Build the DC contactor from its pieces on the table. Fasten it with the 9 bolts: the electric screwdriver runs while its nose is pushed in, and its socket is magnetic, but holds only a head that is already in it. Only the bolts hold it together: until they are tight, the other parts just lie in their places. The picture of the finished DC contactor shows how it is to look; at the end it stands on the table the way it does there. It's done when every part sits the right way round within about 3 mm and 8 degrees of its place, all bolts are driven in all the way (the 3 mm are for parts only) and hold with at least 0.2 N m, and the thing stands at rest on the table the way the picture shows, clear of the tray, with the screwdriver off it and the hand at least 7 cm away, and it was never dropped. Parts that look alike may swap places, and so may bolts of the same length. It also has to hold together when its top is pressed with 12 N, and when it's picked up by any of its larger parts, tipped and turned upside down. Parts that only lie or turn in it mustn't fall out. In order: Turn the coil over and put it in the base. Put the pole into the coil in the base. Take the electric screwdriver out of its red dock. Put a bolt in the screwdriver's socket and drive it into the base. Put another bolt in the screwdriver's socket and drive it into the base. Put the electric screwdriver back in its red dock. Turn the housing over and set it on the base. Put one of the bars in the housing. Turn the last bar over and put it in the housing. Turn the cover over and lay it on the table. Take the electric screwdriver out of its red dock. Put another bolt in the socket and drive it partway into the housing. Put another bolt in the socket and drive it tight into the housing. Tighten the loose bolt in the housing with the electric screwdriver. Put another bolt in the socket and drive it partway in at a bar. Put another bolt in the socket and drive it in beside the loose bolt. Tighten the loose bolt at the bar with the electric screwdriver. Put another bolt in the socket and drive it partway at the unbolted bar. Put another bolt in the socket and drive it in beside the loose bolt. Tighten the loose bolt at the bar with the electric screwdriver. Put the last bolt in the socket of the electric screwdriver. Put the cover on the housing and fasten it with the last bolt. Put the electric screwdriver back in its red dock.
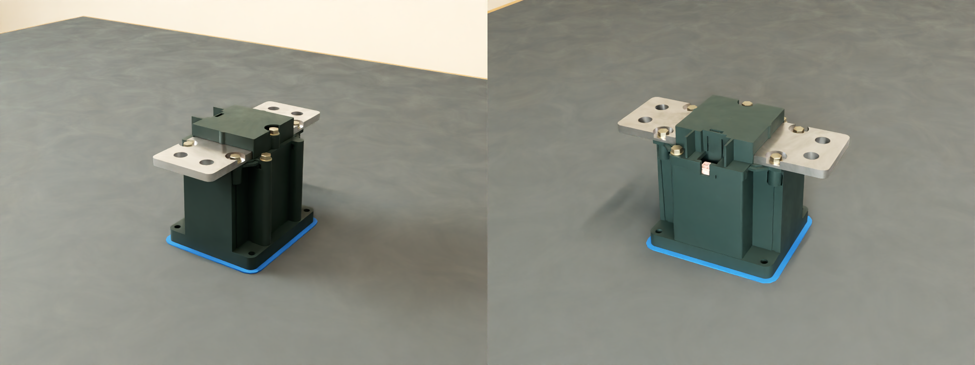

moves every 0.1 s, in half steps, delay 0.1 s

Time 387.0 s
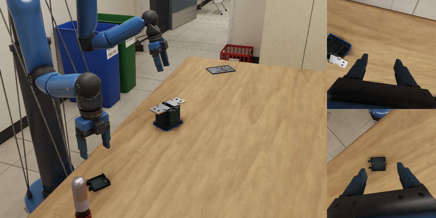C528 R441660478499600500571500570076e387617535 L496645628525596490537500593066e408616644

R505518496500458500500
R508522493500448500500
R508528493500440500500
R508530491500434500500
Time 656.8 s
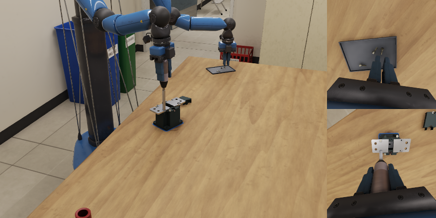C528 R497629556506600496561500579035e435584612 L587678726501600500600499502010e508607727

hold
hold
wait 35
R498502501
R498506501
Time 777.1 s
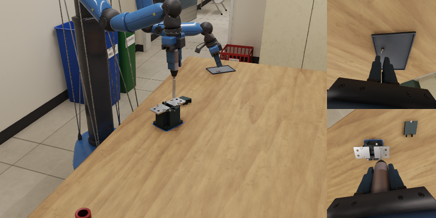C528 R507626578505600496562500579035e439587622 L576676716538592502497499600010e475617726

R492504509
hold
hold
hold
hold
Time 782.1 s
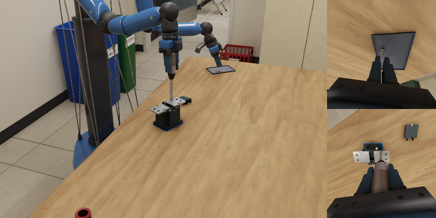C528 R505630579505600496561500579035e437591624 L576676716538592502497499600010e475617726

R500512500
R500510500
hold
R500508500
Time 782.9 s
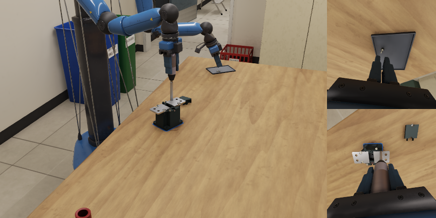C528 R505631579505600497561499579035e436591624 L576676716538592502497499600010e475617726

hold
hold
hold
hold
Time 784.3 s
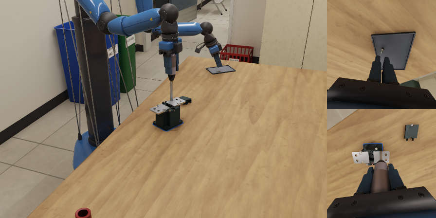C528 R505631579505600497561499579035e436591624 L576676716538592502497499600010e475617726

R499492498
R498480499
R498470499
R498468499
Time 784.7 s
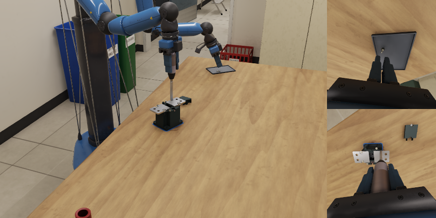C528 R505627579505600497561500579035e437591623 L576676716538592502497499600010e475617726

R496478501
hold
hold
hold
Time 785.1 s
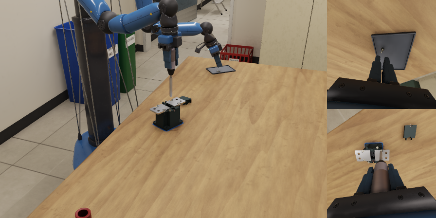C528 R505625579505600496561500579035e437590623 L576676716538592502497499600010e475617726

hold
hold
hold
hold
hold
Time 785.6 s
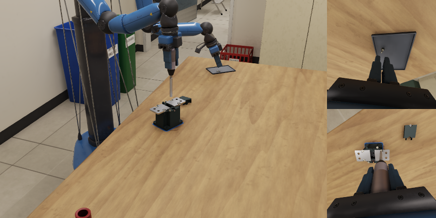C528 R505625579505600496561500579035e437590623 L576676716538592502497499600010e475617726

hold
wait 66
L500502500499502498504
L502508499499506498500
L504516501500508500500
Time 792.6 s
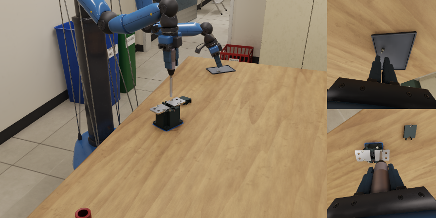C528 R505625579505600496561500579035e437590623 L576677716539592501499499600012e475617726

L508522500500510500500
L506524500500510500500
L504520501499508498500
L501514502
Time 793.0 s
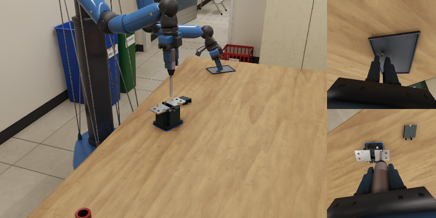C528 R505625579505600496561500579035e437590623 L578682716539592498506499600014e477617726

L498508501
L500502500500500500503
hold
hold
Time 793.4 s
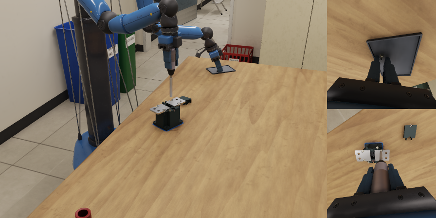C528 R505625579505600496561500579035e437590623 L578683716539592498507500600014e477616726

hold
L498500501500500500503
L498500501500500500497
hold
hold
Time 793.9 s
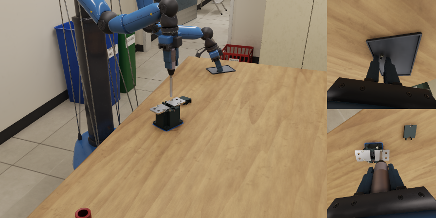C528 R505625579505600496561500579035e437590623 L578683716539592498507499600016e477616726

hold
hold
L500498500
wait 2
L500500500500500500497
hold
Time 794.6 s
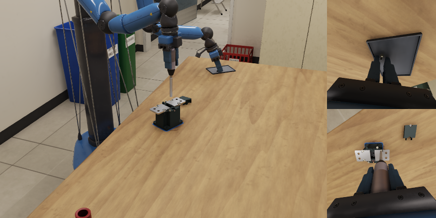C528 R505625579505600496561500579035e437590623 L578684716539592498507499600013e477616726

hold
L500498500500500500497
hold
hold
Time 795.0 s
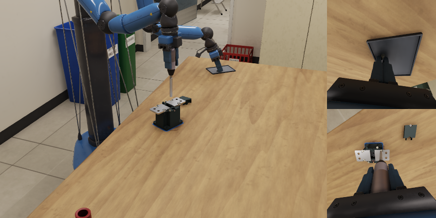C528 R505625579505600496561500579035e437590623 L578683716539592498507499600005e477616726

hold
hold
hold
hold
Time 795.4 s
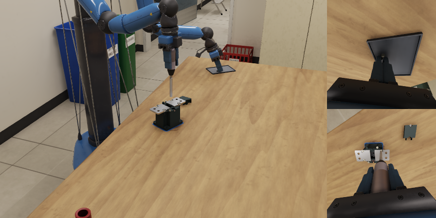C528 R505625579505600496561500579035e437590623 L578683716539592498507499600005e477616726

hold
L499500502
L494500502499500504500
L492500500500500508500
L490502501500500515500
L490504503501500523500
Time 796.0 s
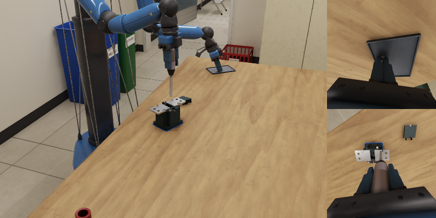C528 R505625579505600496561500579035e437590623 L577684716535594498507499600005e479616726

L491504505502500529500
L493506504502500533500
L492506502502500533500
L492506502501500531500
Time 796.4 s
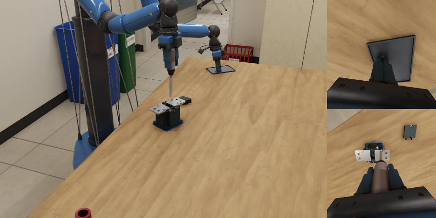C528 R505625579505600496561500579035e437590623 L576684717513599499507500600005e491613725

L496504501501500518500
L501502502
L501502502500500500500
hold
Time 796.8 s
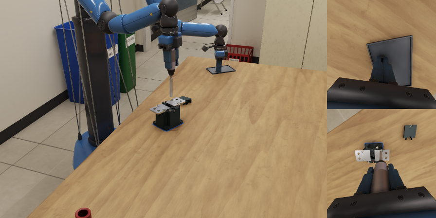C528 R505625579505600496561500579035e437590623 L575685717501600500507500600005e496612724

R501496502
hold
L501502502500500500497
hold
hold
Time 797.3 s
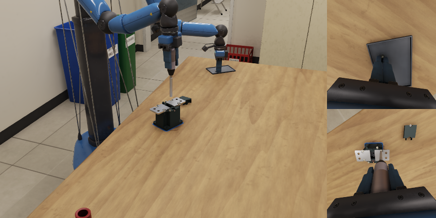C528 R505625579505600496561500579035e437590623 L575685717501600500507500600004e497612724

hold
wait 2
L500502500499500498508
hold
hold
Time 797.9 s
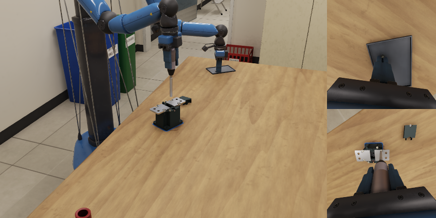C528 R505625579505600496561500579035e437590623 L575685717501600500507500600003e497612724

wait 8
R499498502 L501500502
R495496512503502497500 L500492500
R491496526506502494500 L498484499
R483498541512504490500 L491474492499498502500
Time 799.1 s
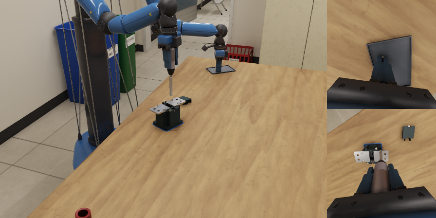C528 R504625581507600498562497578035e436591624 L575684717501600500507500600003e496612724

R477500555516506485500 L478470484497494505500
R472500567519508481500 L464466471497490509500
R470500578523508478500 L450466461496486514500
R468500585525510478500 L437470450495482518500
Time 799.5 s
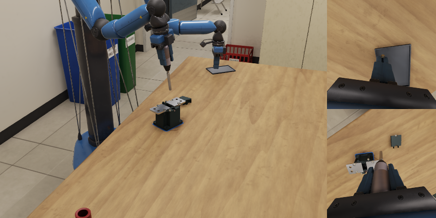C528 R498625596522597512564477573035e425602630 L567676711495600498499502600003e492613723

R464500588526510477500 L424478442492478521500
R462500589526508475500 L420480437491476524500
R462500587526508475500 L421480432491476526500
R463500585526510475500 L423480427493476525500
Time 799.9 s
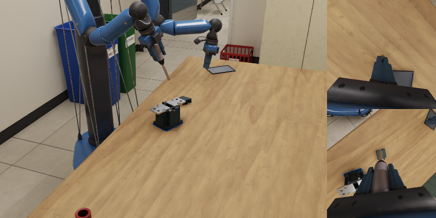C528 R492626613538589525563455563035e413610638 L552672699481598491483506598003e487615723

R466498581525510478500 L421482428491474524500
R470496572521508481500 L421482428491474524500
R473496563519506481500 L419482428491476526500
R481498546515504487500 L421480428491476524500
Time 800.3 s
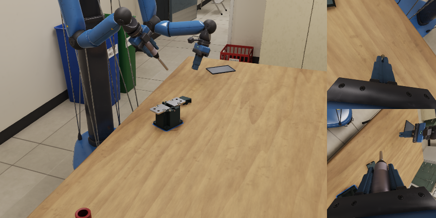C528 R484626632555575537557434548035e392616652 L533668681465591479461506592003e479616722

R490500530510504491500 L423482427491474524500
R502506520 L424484429491474524500
R509512514 L428484434491476524500
R510516512 L441484445491480519500
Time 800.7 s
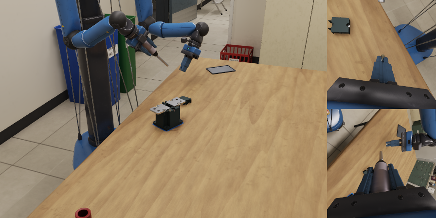C528 R484627637559571539556430545035e388617655 L516664666455582466444503583003e472617724

R510516512 L455486457494484514500
R509512510 L468492470495488512500
R507508508 L481494481
L491496492499498502500
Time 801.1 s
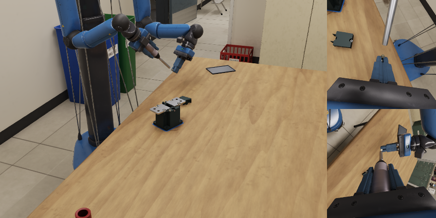C528 R486630639559571539556430545035e387617656 L509662659451577460437501578003e470617725

hold
L500500500
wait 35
R500498500
R504504505
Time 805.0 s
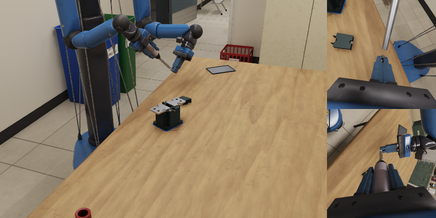C528 R486631639559571539556430545035e387617656 L508662658451577459437501577003e469617725

R507510508
R507510508
R506506506
R506506505
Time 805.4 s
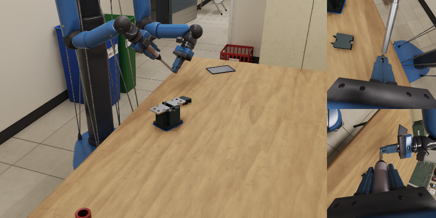C528 R487633640559571539556430545035e387617656 L508662658451577459437501577003e469617725

R506506505 L500498500
R506506505
R506506506
R506506506
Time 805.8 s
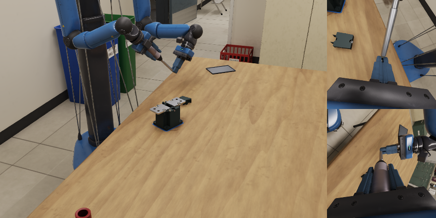C528 R489634641559571539555430545035e387617656 L508662659451577459437501577003e469617725

R506506506
hold
R502502501
R503500503
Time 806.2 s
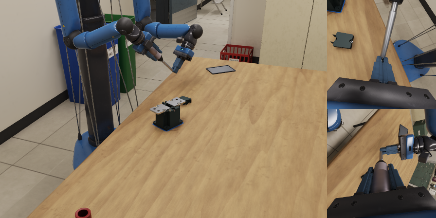C528 R489635642558571539556430545035e388617656 L509662659451577460437501577004e470617725

R502500506
R500502506
R498504507
R499504504
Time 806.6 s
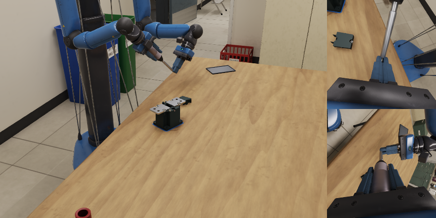C528 R489635642559571538556430545035e387617656 L509662659451577460437500577004e470617725

R501502502
hold
R503500503
R501498502
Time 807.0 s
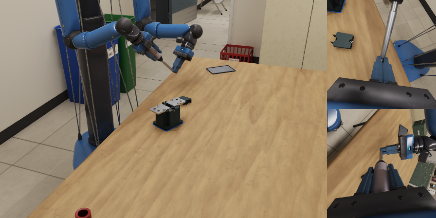C528 R489635642559571539555430545035e387617656 L508662659451577460437501577003e470617725

R498496499
hold
hold
hold
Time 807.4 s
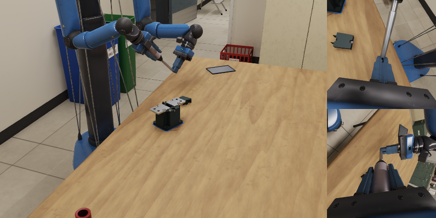C528 R489634641559571539556430545035e387617656 L508662658451577459437501577003e470617725

hold
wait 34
L498500499498500501519
hold
hold
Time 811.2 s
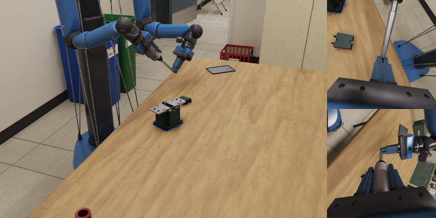C528 R489634641559571539556430545035e387617656 L508662658451577459437501577003e469617725

L498498501
R498498501
hold
hold
hold
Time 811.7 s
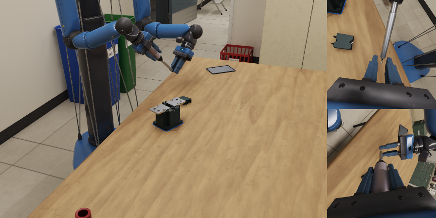C528 R489635641559571539556430545035e387617656 L508662658451577459437501577022e469617725

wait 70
R498496501 L501498502
R495492497 L503494503
R491488492 L508490506499502498540
R481486481496500501500 L517486509498508492540
